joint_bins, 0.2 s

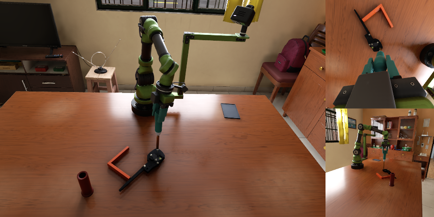R joints -18 6 -3 101 -34 85 54, 367 64 241, 7 -14 -99, -88 -48 1, 37. Camera 1037 26 797, -79 7 -61, 4 100 5

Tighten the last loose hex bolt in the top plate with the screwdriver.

128 129 128 129 129 125 130 73
